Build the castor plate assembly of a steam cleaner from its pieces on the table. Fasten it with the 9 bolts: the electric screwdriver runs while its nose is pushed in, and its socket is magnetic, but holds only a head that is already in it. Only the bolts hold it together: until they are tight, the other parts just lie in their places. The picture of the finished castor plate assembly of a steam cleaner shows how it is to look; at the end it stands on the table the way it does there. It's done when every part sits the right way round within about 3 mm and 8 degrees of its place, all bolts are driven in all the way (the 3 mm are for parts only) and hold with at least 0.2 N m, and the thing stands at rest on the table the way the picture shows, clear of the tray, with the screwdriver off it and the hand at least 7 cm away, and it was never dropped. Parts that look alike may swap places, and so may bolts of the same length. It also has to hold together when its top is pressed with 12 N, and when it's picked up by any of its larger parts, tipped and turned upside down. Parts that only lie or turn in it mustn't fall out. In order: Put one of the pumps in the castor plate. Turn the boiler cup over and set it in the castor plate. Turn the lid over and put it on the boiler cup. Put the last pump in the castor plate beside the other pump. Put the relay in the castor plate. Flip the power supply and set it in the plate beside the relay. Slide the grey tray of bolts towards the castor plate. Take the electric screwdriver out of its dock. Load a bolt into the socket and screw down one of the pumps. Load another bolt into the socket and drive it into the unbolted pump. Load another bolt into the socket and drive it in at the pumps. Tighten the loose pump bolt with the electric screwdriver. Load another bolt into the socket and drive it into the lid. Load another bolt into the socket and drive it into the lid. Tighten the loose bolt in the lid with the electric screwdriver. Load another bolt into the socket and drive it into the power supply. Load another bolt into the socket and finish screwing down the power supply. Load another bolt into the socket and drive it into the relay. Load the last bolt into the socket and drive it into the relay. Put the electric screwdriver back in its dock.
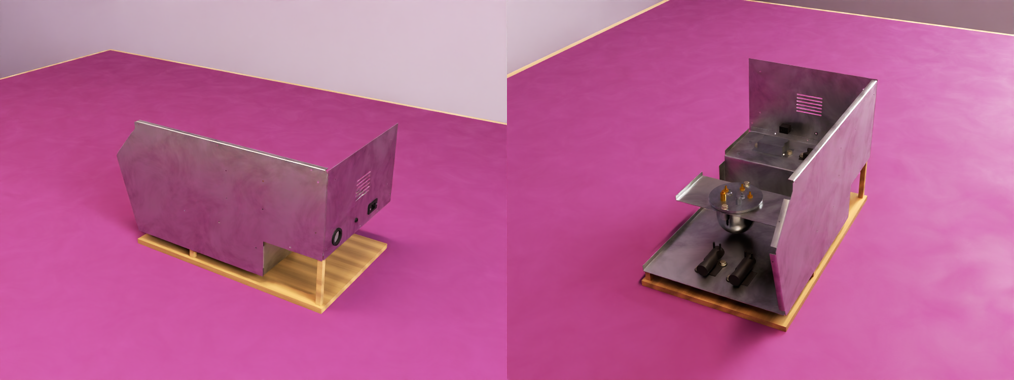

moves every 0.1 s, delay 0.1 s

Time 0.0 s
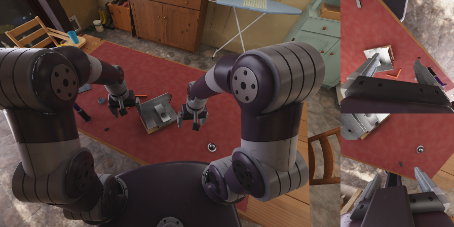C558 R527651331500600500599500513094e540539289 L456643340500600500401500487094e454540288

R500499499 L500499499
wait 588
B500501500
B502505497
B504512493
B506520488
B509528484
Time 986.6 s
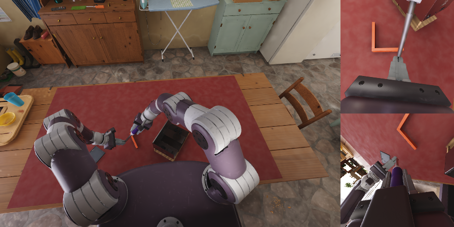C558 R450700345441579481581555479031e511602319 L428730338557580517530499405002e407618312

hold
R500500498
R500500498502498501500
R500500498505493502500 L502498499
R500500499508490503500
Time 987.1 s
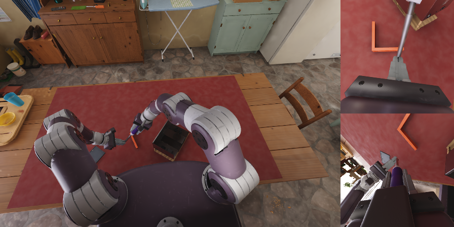C558 R450700345441579481581556484031e511602319 L428730338557580517530499405002e407618312

R500500499508489503500
R500500499508489503500
R500500498508489503500
R501499498509490503500
R501500497509489503500
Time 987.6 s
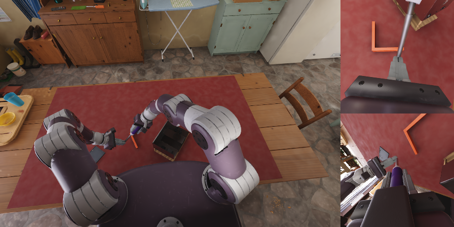C558 R450700345441579482579561508031e511603318 L428730338557580517530499405001e407618312

R501501498508489503500
R502501499508489503500
R502501499508489503500
R502501500508490503500
R501501500508490503500
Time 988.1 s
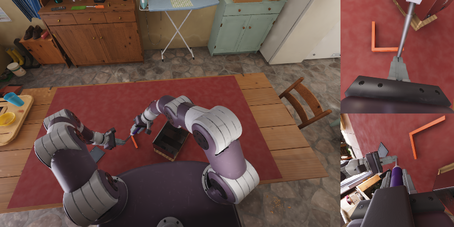C558 R450701345441578481572562531031e512605317 L428731338557580517530499405001e407618312

R500500500508489503500
R499500500508489502500
R499500499509489502500
R500500498511487504500
R500499498513483505500
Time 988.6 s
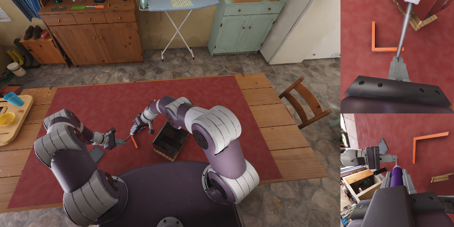C558 R450701345441579482560558555031e513606317 L428731338557580517530499405002e407618312

R500499498515480505500
R501500498516478505500
R501501498516478506500
R501501499516479506500
R501500500516479505500
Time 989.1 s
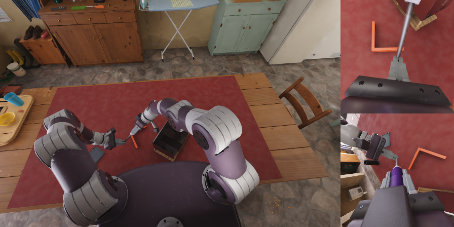C558 R450701345441578481529542586031e514608315 L428731338557580517530499405002e407618312

R501500500516478505500
R501500499516478505500e499503501
R500500499516479505500
R500500499516479505500
R501500499516479506500e499501500
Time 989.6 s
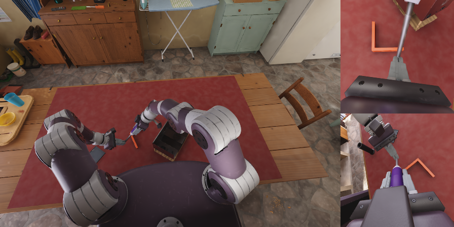C558 R450701346442579481490517598031e514610315 L428731338557580517530499405001e407618312

R501500498512485505500
R501499498505495501500
hold
R501499499499501500500
R501500499
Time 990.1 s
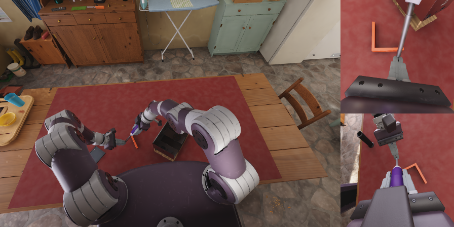C558 R450702346441579481478507597031e514610315 L428732338557580517530499405001e407619312

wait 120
R501499499
R502498499
R502497499
R502496499
R502496499497504499500
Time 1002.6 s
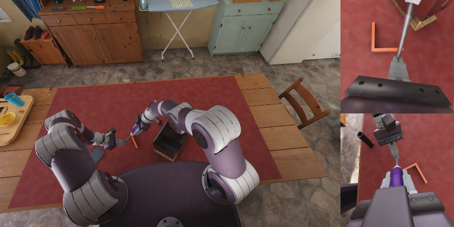C558 R451702346441579481478507597030e514610315 L428731338557580517530499405002e407619312

R503498499493510498500
R502498499490513497500
R502498499490514497500
R501498499490513497500
R501498499490513497500
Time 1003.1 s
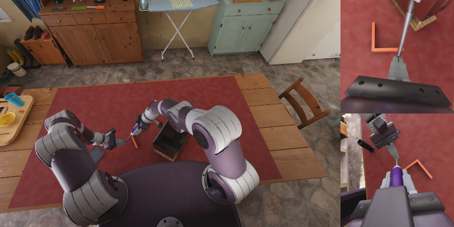C558 R451701346441579482498521598030e514608315 L428731338557580517530499405002e407619312

R501499499490513497500
R502499499490514497500
R502499498490514497500
R502498499490513497500
R501498499493509498500
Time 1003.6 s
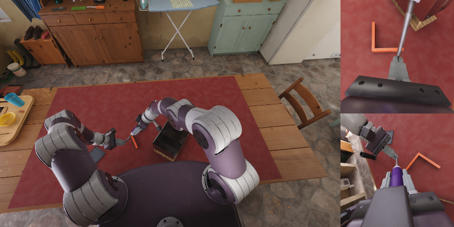C558 R451702345441579481523538590030e513607317 L428731338557580517530499405002e407619312

R501498499
hold
hold
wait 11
R501499499
R501500499
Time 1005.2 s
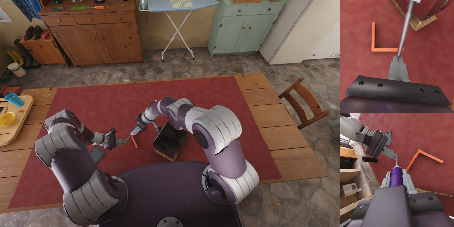C558 R451702345441579481528542586030e513607317 L428731338557580517530499405002e407619312

R500500499
R500500499
R500500499
R501500499501499500500
R501499499504495501500
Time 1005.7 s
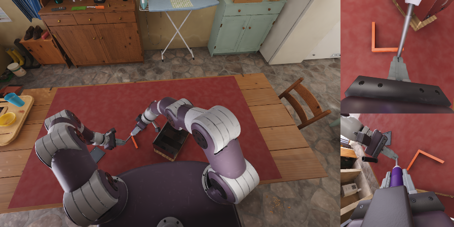C558 R451702345441579481528542586030e513608317 L428732338557580517530499405002e407619312

R501499499507492502500
R502499499508490503500
R502499500508489503500
R501499500508489502500
R501499499509490502500
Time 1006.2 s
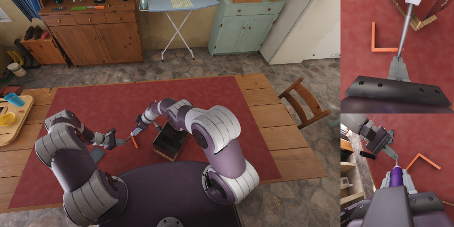C558 R451702346441578481511532594030e513609316 L428732338557580517530499405002e407619312

R501499499509490503500
R501499499508490503500
R500499499508490502500
R500499498508490502500
R501499498508489503500
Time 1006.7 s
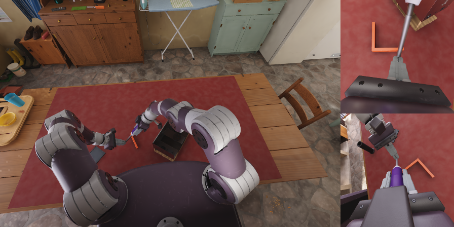C558 R451702345441579481492518598030e514609315 L428732338557580517530499405002e407619312

R502500498508489503500
R502499498510487503500
R502499499511485503500e499501501
R501499500511484504500
R501500500511484504500
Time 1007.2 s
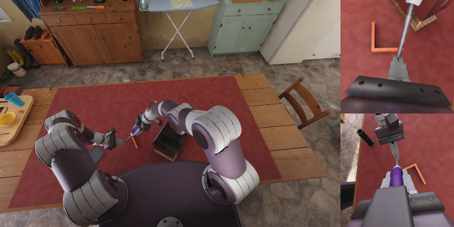C558 R451702346441579481469499595031e514611315 L428732338557580517530499405002e407619312

R501500500512484504500e498500502
R500499500512484503500
R501499499512485503500e497498502
R501498499511487503500
hold
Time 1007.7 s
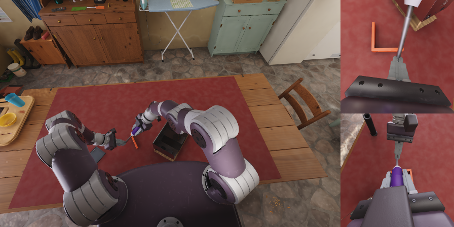C558 R450704346441579481445478580031e514612315 L428733338557580517530499405002e407620312

R501498500500500500500
R502498500499502499500
hold
hold
hold
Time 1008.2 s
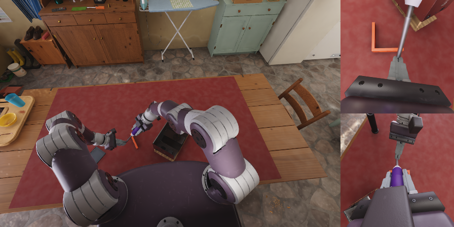C558 R450704346441579481443476578030e514612315 L428733338557580517530499405002e407620312

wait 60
L501499499500500500514
L501499499500500500508
hold
hold
L501499499
R502497499
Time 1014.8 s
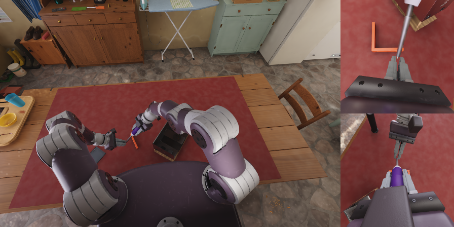C558 R451704346442579482443476578030e514612315 L428733338557580517530499405010e407620312

R503495499
R505491500 L498498498499498501500
R506486500 L494498496497495501500
R507478501499500500500 L487496494493489502500
R507471502 L480495492489484503500
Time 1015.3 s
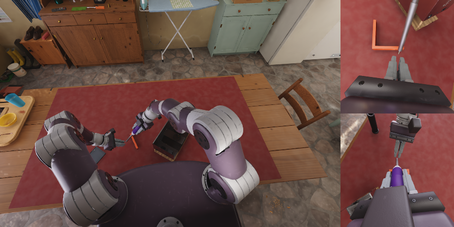C558 R452699346442579482443476579031e515607314 L425732337555582518537495407010e406619311

R512466501500502498500 L474494488485478504500
R518465500500504495500 L469493484482473505500
R527468500500507492500 L465491482480470505500
R536474500500509489500e512462492 L464490482480469505500
R545479500500511486500 L464491483480468506500
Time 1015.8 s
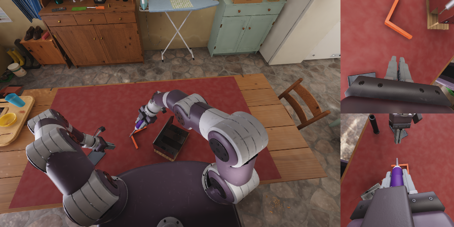C558 R463684347449585487449481584030e521591310 L408730330541590514576475440010e399611308

R551483502500513483500 L464492484481467507500
R553487501500514482500 L463494483483467507500
R551485501500514483500 L462492483485467508500
R552485499500514483500 L463492483487466509500
R554485499500514482500 L464492484488465510500
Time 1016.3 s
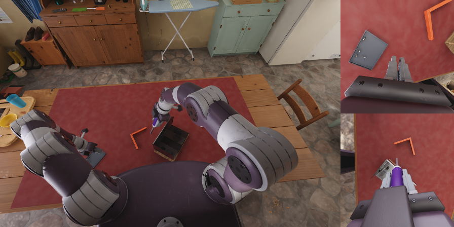C558 R489678348474596497467494594030e528576304 L389728322524597506597476502010e393606303

R552488499500513483500 L464493484488465510500
R548492499500512485500 L464494484489466510500
R538498500500510487500e503491502 L468495485490471509500
R528503500500508490500 L473497487492477507500
R517507500500505494500 L481500491494483505500
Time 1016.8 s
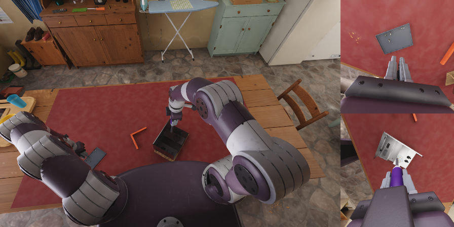C558 R510677349497600500485499599030e532571303 L371727315508600497583495555010e389605300

R509509499 L489501494496490504500
R504506499 L496500496498495502500
L499499498
L501499499500500501500
hold
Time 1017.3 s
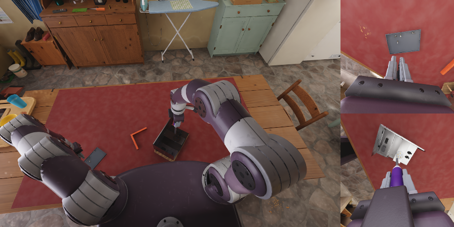C558 R513680348500600500487500599031e532573304 L368727313505600494577500563010e388606300

hold
hold
R501499499
R501503499 L501503499
R501510499e499512500 L501511499
R501518499e500521499 L501519499
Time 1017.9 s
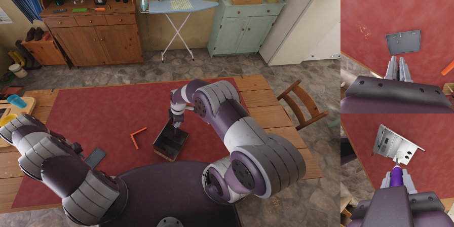C558 R512681349500600500487500599031e531573305 L368728313505600494578500563010e388607300

R501525499e500527498 L501525499
R501528499e500530499 L501528499
R502529499e500531500 L501530499
R502528499e500530500 L501529499
R501525499e499527500 L501525499
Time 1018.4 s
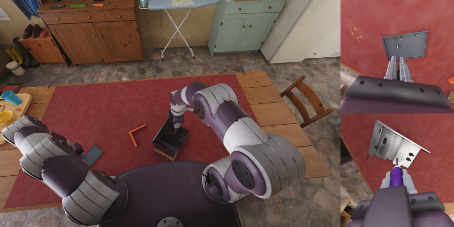C558 R513683348500600500487500599031e532576304 L368731313505600494577500563010e388610300

R501520498e499522500 L501520499
R501511499 L501512500
R501504499
hold
L501499499
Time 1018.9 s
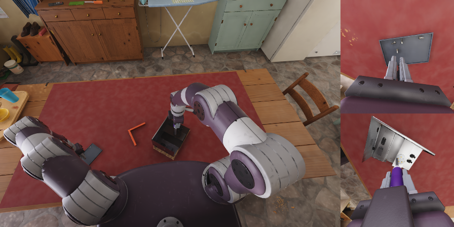C558 R512684348500600500487500599031e531577304 L368732313505600494578500563010e388610300

hold
hold
hold
hold
hold
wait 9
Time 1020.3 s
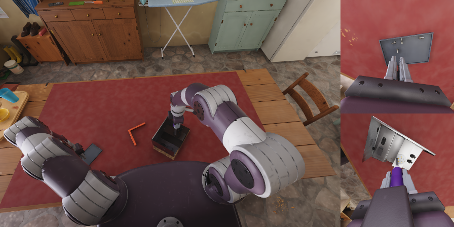C558 R512684348500600500487500599031e531577304 L368732313505600494578500563010e388610300

hold
hold
hold
hold
hold
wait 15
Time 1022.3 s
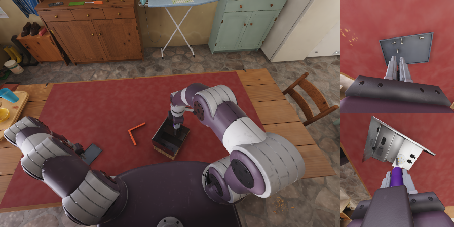C558 R512684348500600500487500599031e531577304 L368732313505600494578500563010e388610300

hold
hold
hold
hold
hold
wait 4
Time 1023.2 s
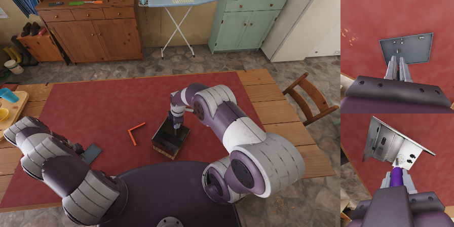C558 R512684348500600500487500599031e531577304 L368732313505600494577500563010e388610300

hold
hold
hold
hold
hold
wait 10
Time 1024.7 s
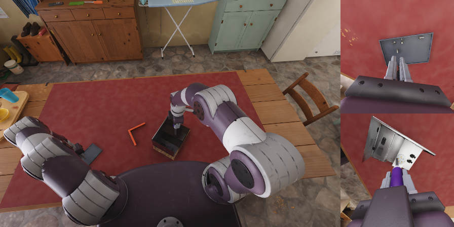C558 R512684348500600500487500599031e531577304 L368732313505600494578500563010e388610300

hold
hold
hold
hold
hold
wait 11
